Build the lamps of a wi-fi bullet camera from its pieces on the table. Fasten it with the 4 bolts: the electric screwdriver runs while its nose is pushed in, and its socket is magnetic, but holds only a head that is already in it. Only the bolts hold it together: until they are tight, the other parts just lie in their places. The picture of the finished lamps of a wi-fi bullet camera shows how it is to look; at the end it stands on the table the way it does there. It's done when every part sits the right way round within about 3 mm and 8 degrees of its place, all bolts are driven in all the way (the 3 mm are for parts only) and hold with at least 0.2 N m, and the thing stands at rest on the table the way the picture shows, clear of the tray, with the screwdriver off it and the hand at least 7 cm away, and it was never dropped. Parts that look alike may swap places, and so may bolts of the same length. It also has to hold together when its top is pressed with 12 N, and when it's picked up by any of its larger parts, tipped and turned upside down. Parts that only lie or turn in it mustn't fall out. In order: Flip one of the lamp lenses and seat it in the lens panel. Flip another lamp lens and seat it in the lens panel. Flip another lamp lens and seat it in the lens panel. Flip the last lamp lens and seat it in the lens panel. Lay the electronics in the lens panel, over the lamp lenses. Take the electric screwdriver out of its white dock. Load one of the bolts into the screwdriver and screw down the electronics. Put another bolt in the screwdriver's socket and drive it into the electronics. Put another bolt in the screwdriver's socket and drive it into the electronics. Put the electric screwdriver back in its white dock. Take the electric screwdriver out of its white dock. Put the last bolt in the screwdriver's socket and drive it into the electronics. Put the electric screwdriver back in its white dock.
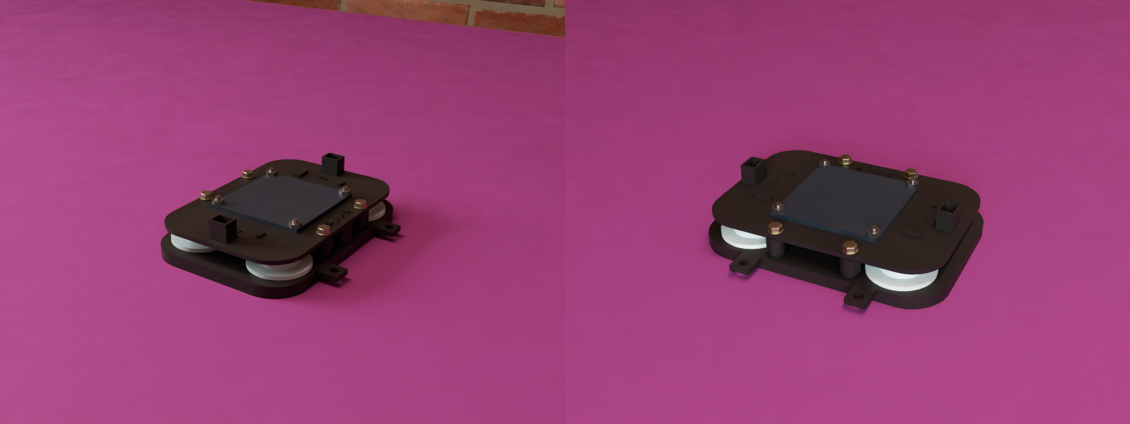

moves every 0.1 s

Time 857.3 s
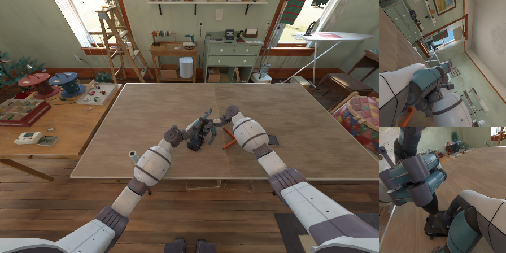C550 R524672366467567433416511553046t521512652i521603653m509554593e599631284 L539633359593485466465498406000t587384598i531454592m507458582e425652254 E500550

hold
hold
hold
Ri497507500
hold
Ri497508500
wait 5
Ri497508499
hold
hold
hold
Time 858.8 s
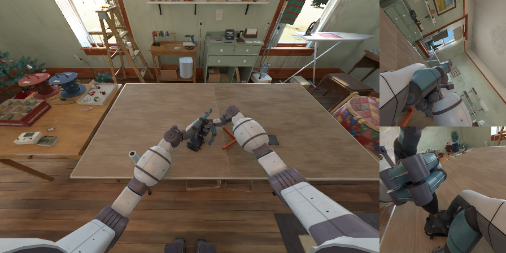C550 R524672366467567433416511552046t521512652i521603653m509554593e599631284 L539633359593485466465498406000t587384598i531454592m507458582e425652254 E500550

hold
hold
hold
Ri497508500
hold
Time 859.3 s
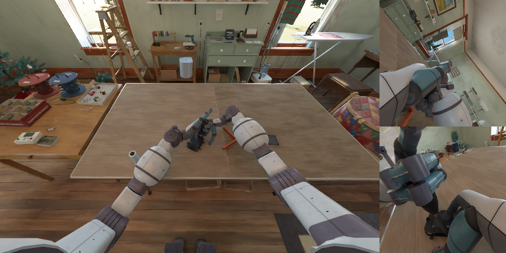C550 R524672366467567433416511552046t521512652i521603653m509554593e599631284 L539633359593485466465498406000t587384598i531454592m507458582e425652254 E500550

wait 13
Ri496509500
hold
hold
hold
hold
hold
hold
hold
Ri497509499
hold
hold
Ri496509499
hold
hold
hold
hold
hold
hold
hold
hold
hold
hold
hold
hold
Ri497508499
hold
hold
hold
hold
hold
hold
hold
hold
L500499501
hold
L499497500
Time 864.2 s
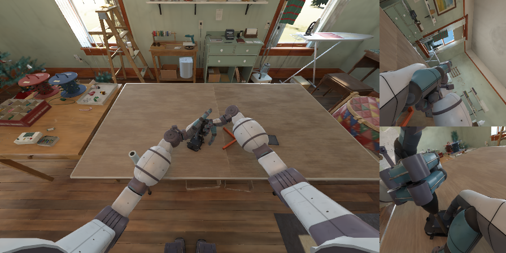C550 R524672366467567433416511552046t521512652i521603653m509554593e599631284 L538632359593484466465498406000t587384598i531454592m507458582e425652254 E500550

L499495500
Ri496508500 L500492500
L500490501
L500484502
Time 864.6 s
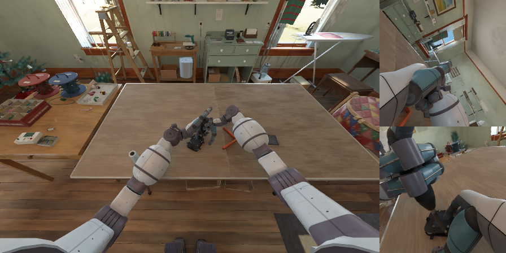C550 R524672366467567433416511553047t521512652i521603653m509554593e599631284 L538629359593485466465497406000t587384598i531454592m507458582e423652254 E500550

L500478501
R499504500 L499472498e488495507
R499501500 L496471493501499499500e486496502
R499497501 L488470488502499497500
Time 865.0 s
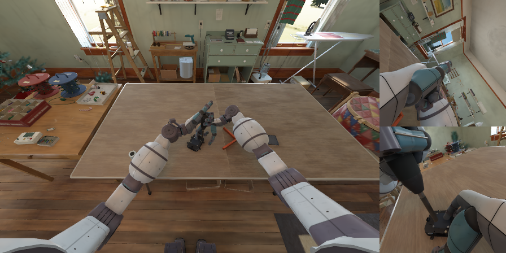C550 R524672365467567433416511553048t521512652i520606653m509554593e599631284 L537617357593483467466499406000t587384598i531454592m507458582e419650256 E500550

R501492504 L480472482502499495500
R504486508i498502500 L473473476503498493500
R507483512i501495500 L470475472504498492500
R510483516t499500500i501493500 L470477470504498491500
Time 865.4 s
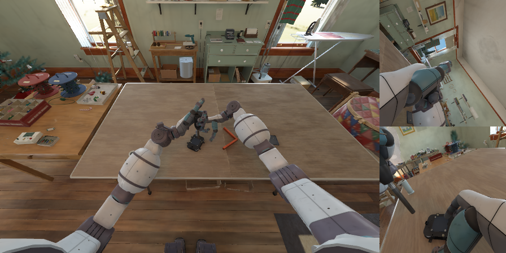C550 R526666369468567433416512553049t521512652i520608653m509554593e600629286 L526605346592476469469506405000t587384598i531454592m507458582e414651245 E500550

R515486518500502499500t501501499i502492497 L471478470503498491500
R523491517501505498500t501505492i502492491 L471477471503498491500
R532496511503508496500t503509485i503491486 L470476471504499491500
R541499504504511495500t503509483i503491486 L470475471504499491500e503503464
